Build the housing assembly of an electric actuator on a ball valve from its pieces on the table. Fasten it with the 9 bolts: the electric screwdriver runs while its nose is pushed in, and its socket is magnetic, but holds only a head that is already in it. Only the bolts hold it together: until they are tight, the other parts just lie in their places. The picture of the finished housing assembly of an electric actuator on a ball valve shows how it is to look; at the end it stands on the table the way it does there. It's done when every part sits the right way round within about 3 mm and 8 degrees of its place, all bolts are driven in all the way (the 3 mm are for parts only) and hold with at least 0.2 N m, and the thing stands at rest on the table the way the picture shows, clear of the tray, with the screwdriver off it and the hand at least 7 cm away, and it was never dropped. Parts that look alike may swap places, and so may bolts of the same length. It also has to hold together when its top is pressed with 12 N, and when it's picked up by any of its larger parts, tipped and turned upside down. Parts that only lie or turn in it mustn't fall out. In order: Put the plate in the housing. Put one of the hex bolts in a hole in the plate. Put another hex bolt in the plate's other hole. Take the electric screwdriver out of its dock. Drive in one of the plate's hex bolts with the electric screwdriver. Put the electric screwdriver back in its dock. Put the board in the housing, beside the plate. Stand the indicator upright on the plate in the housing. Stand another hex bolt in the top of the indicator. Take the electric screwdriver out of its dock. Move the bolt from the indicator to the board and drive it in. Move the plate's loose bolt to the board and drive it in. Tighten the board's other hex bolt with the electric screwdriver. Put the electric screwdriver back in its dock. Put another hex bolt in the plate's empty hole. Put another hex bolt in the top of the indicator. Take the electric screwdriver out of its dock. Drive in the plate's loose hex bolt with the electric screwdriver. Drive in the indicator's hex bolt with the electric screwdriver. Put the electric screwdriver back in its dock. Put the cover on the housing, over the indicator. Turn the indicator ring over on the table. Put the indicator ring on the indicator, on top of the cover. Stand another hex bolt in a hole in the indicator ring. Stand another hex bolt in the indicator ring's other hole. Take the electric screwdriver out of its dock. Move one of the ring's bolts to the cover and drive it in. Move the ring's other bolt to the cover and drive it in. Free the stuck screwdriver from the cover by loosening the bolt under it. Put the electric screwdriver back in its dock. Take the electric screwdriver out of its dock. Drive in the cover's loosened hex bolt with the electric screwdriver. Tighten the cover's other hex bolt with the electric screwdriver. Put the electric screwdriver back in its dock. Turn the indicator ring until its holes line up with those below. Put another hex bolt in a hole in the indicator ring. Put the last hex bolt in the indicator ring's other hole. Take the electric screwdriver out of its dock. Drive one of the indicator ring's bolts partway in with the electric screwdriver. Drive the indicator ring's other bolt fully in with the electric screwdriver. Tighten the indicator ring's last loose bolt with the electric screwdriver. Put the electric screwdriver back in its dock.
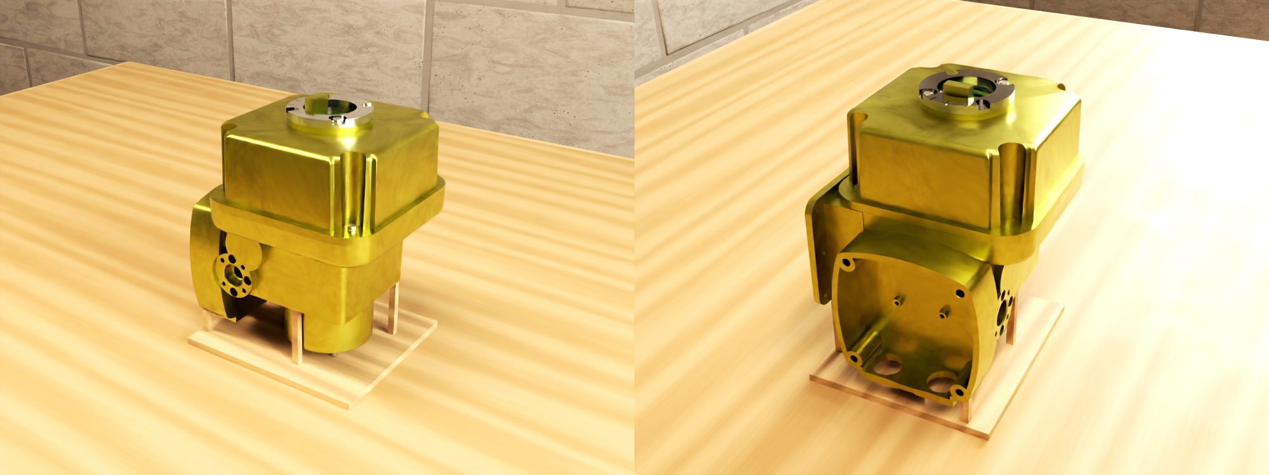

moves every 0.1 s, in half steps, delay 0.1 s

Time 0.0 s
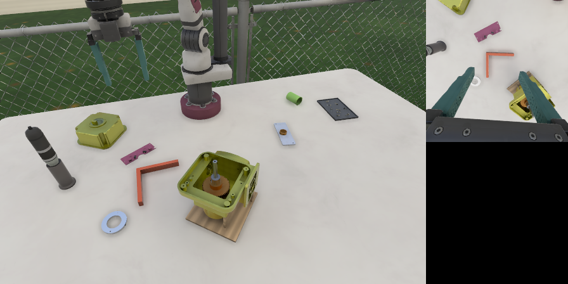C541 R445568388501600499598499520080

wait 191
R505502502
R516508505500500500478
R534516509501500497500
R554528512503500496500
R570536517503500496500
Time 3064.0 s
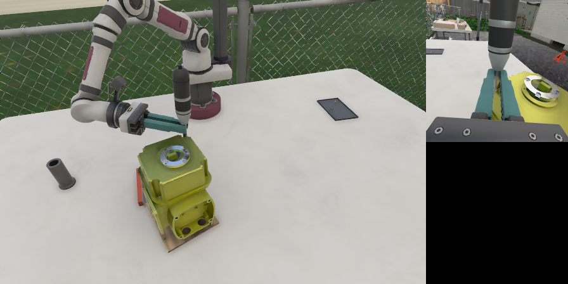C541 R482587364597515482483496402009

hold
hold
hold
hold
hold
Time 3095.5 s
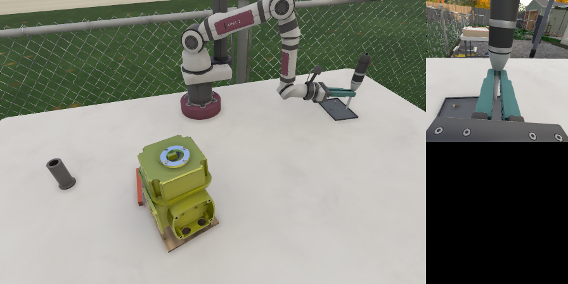C541 R629617447599510500500500400009

hold
hold
hold
hold
hold
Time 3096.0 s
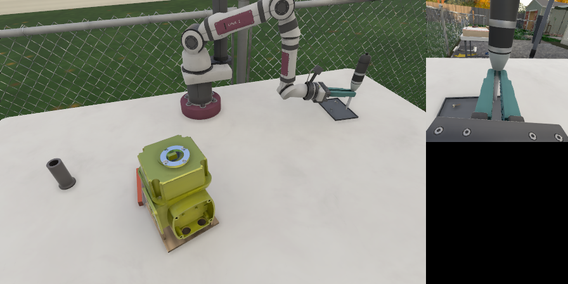C541 R629617447599510500500500400009

hold
hold
hold
hold
hold
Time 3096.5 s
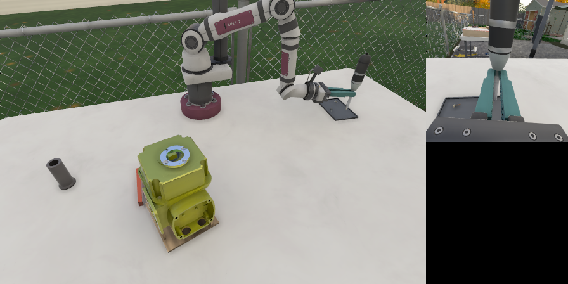C541 R629617447599510500500500400009

hold
hold
hold
hold
R500502500
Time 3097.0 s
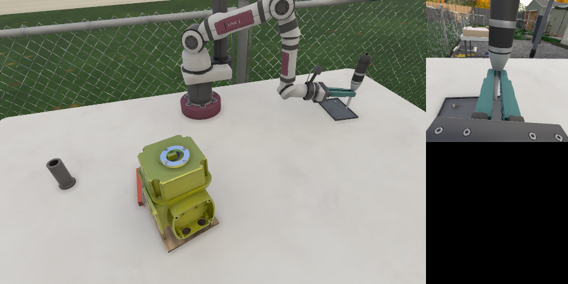C541 R629617447599510500500500400009

R500504500
R500508500
R500510500
R500510500
R500508500
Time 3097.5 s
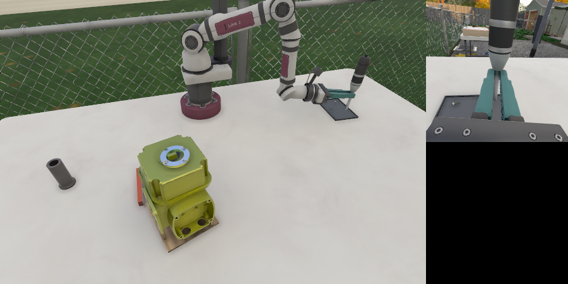C541 R629619447599510500500500400009

R500508500
R500506500
hold
hold
hold
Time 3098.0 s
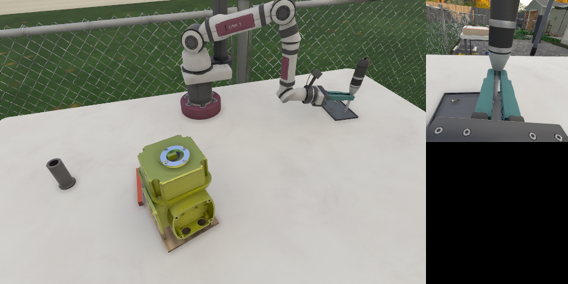C541 R629620447599510500500500400009

hold
hold
hold
R502500499
hold
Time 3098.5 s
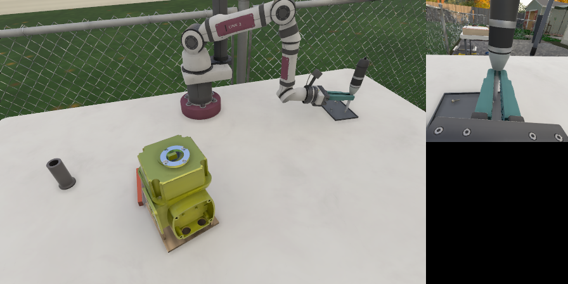C541 R629620447599510500500500400009

R500500500
hold
hold
hold
hold
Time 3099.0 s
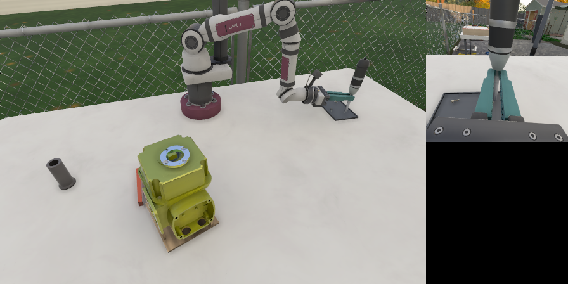C541 R629621447599510500500500400009

hold
hold
hold
hold
hold
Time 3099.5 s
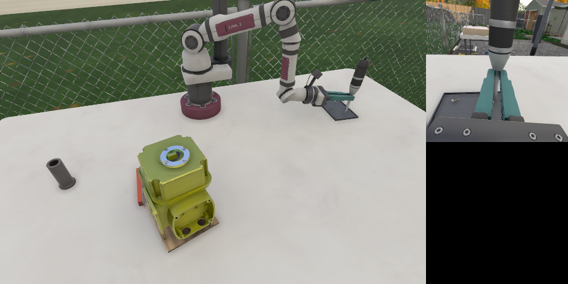C541 R629621447599510500500500400009

R500500500
hold
hold
hold
hold
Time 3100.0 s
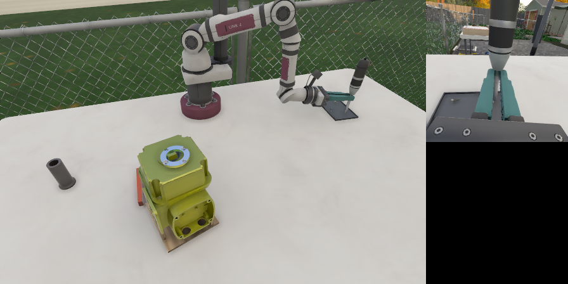C541 R629621447599510500500500400009

hold
hold
hold
hold
hold
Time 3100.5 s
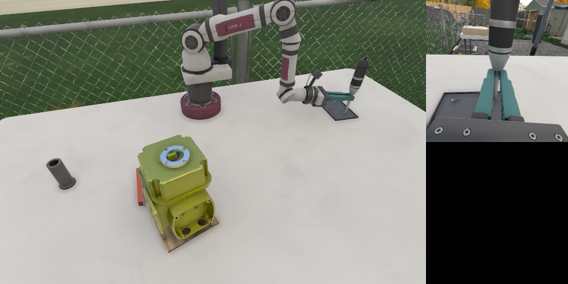C541 R629621447599510500500500400009

hold
R500500500
hold
R500500500
hold
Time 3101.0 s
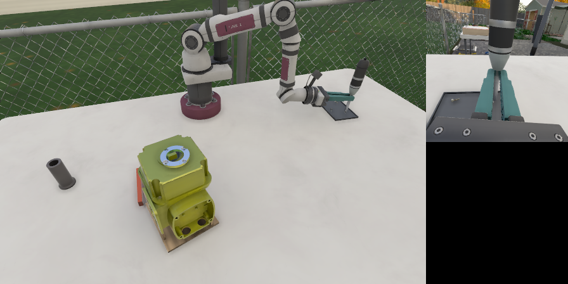C541 R629621447599510500500500400009

hold
hold
hold
hold
hold
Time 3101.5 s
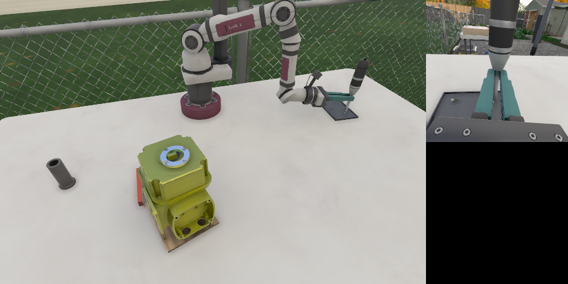C541 R629621447599510500500500400009

hold
hold
hold
R500500500
hold
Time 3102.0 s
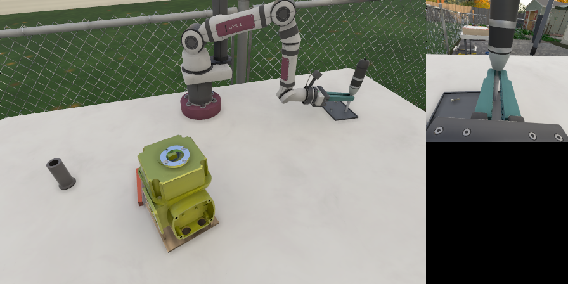C541 R629621447599510500500500400009

R499500498
hold
R500500500
hold
hold
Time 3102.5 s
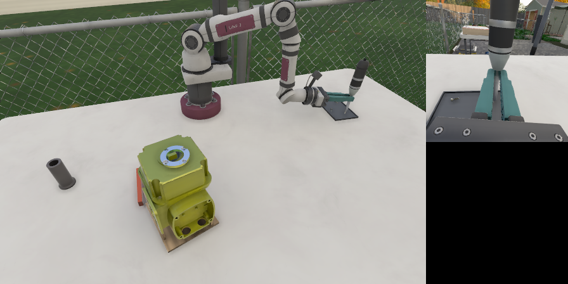C541 R629622447599510500500500400009

hold
hold
hold
hold
hold
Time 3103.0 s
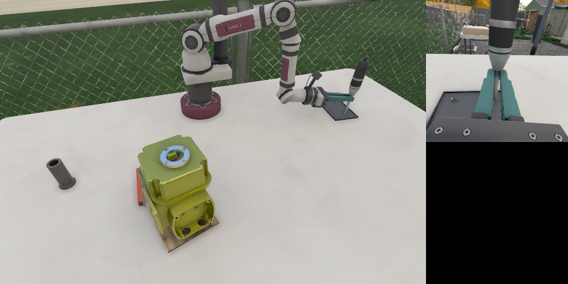C541 R629622447599510500500500400009

hold
R500500500
hold
hold
hold
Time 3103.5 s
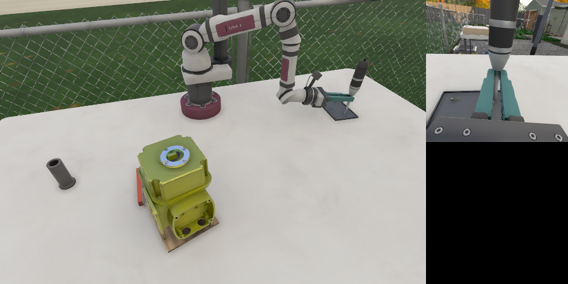C541 R629622447599510500500500400009

hold
hold
hold
hold
hold
hold
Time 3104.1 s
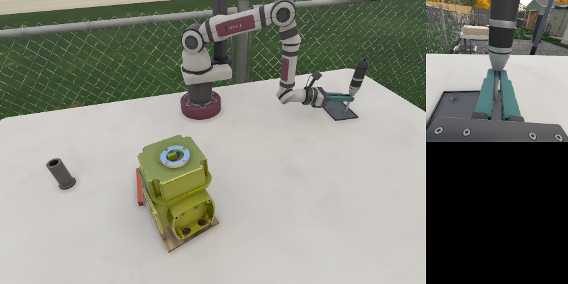C541 R629622447599510500500500400009

hold
R500500500
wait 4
R500500500
hold
hold
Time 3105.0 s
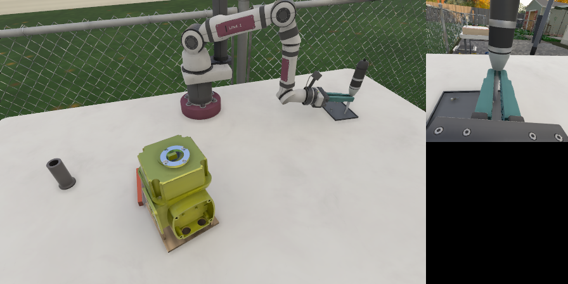C541 R629622447599510500500500400009

hold
hold
hold
hold
R500502500
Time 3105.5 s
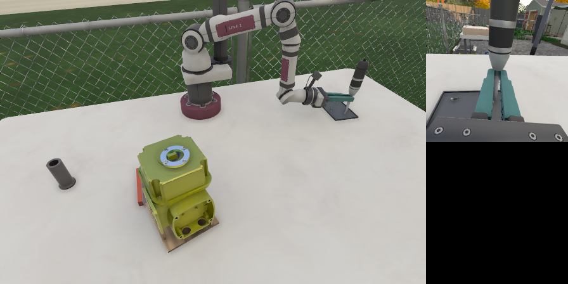C541 R629622447600510500500500400009

hold
hold
hold
hold
hold
hold
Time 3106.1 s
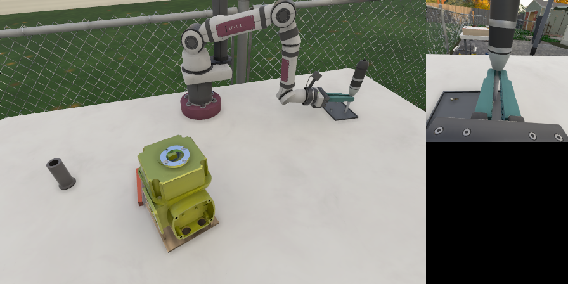C541 R629622447600510500500500400009

hold
hold
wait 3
R500504500501500502500
hold
hold
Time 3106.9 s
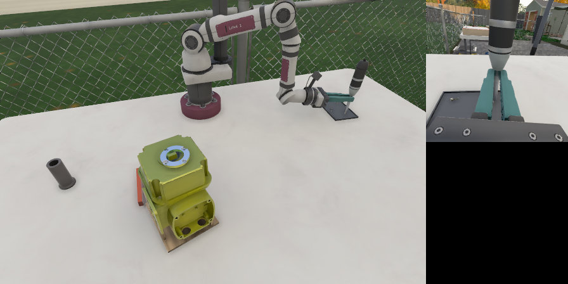C541 R629622447600510500500501400009

hold
hold
hold
hold
hold
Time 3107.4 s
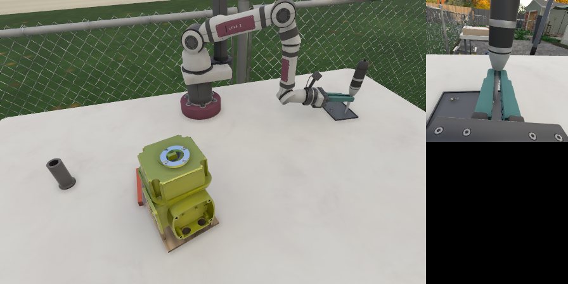C541 R629622447600510500500501400009

hold
hold
hold
hold
hold
hold
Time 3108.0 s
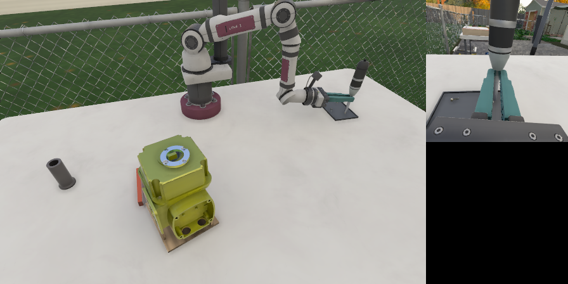C541 R629622447600510500500501400009

hold
hold
hold
hold
hold
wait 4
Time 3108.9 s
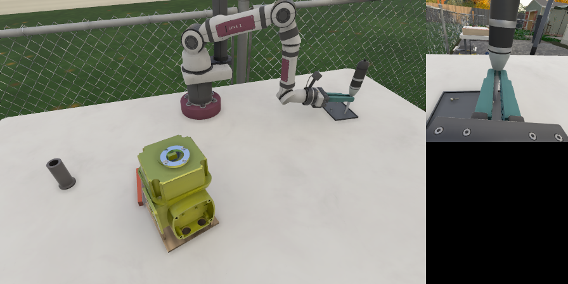C541 R629622447600510500500501400009

hold
hold
hold
hold
hold
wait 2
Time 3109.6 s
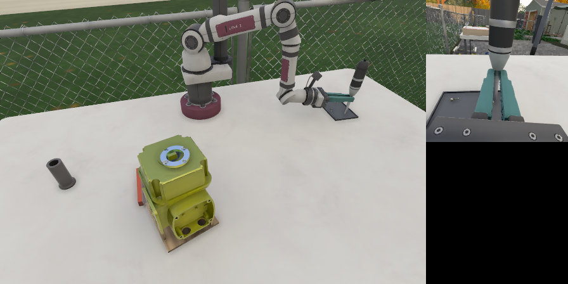C541 R629622447600510500500501400009

hold
hold
hold
hold
hold
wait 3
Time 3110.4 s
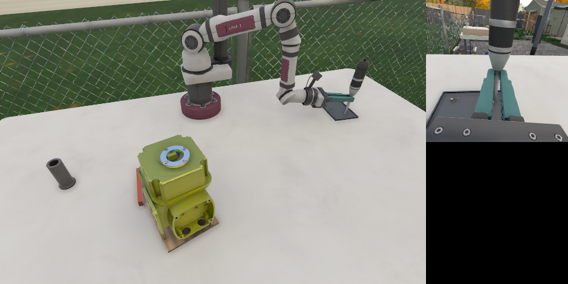C541 R629622447600510500500501400009

hold
hold
hold
hold
hold
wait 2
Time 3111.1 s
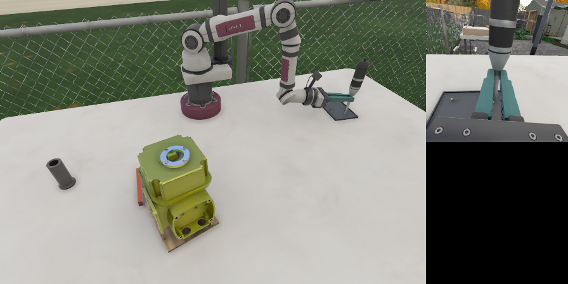C541 R629622447600510500500501400009

hold
hold
hold
hold
hold
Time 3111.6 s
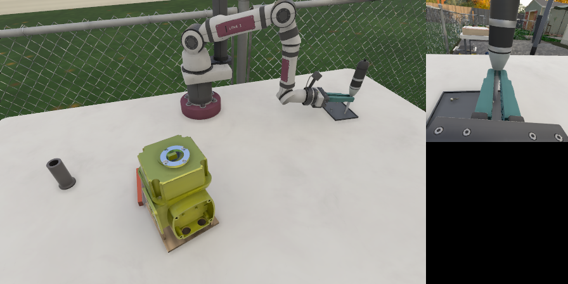C541 R629622447600510500500501400009

hold
hold
hold
hold
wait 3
R498500501
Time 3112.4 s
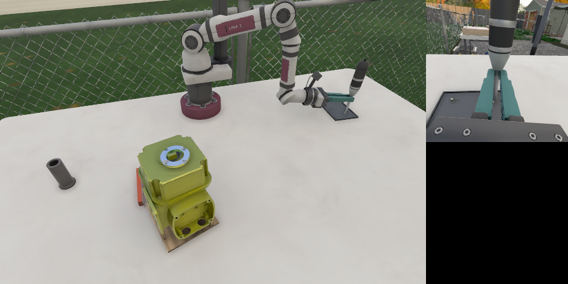C541 R629622447600510500500501400009

R498496501
R500490500
R502484499
R502482499
R500484500
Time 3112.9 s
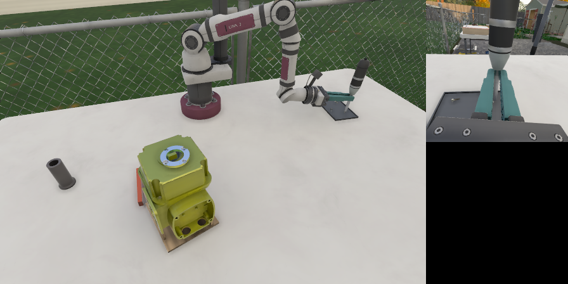C541 R629620447599511500500501400009

R500484500
R500484500
R502486499
R502488499
hold
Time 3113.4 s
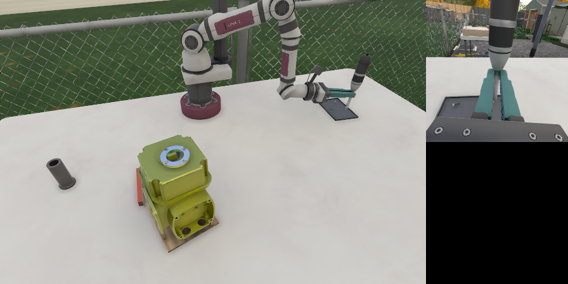C541 R629617447599511500500501400009

hold
hold
hold
hold
hold
R500494500
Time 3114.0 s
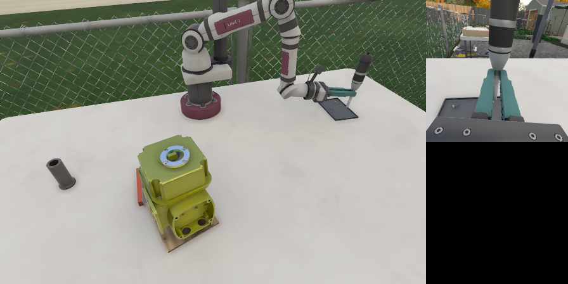C541 R629616447599511500500501400009

R498490501
R498482501
R501476502
R501468502
R501462502
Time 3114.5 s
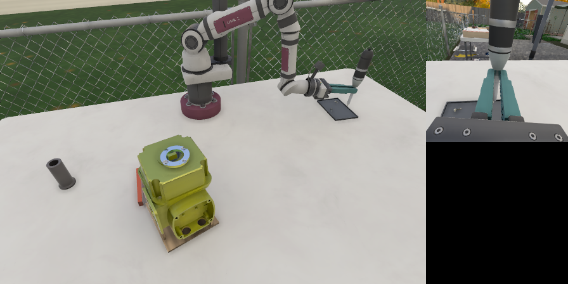C541 R629611447599511500500501400009

R498456501
R497454499
R493454490
R486458483
R479462477
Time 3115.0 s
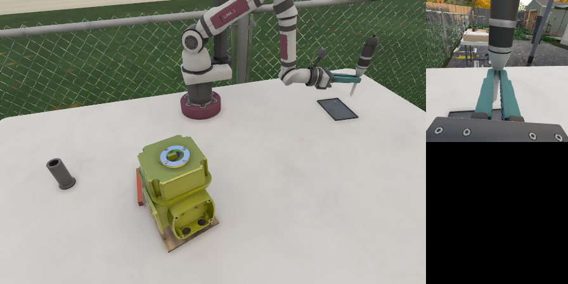C541 R627600446599511501500501400009

R473468471499502498500
R467472463
R463474456500502500500
R461474453500504500500
R461474453
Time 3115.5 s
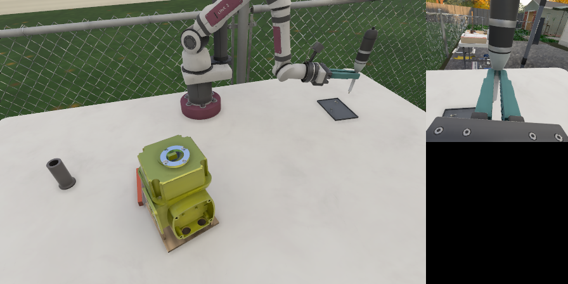C541 R618593436599511499499500400009

R459476454
R459476454500502500500
R461476453
R462476450498504501500
R461476448
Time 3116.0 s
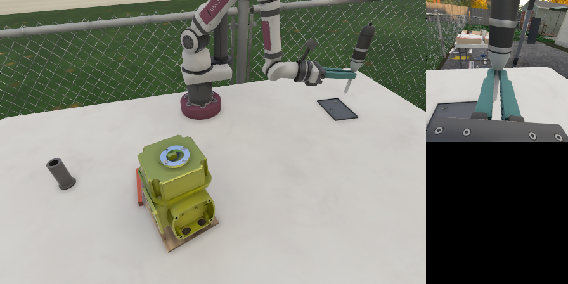C541 R607587424599511497497500400009

R459474449
R458474452500502500500
R459474454500504500500
R461474453
R461474453
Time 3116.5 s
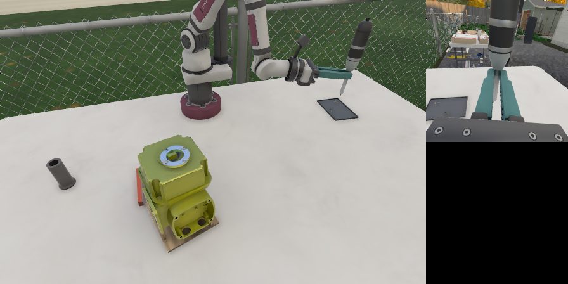C541 R597580411599512495495499400009

R461476453500502500500
R461476453500504500500
R460476451
R458474452
R458474452498502501500
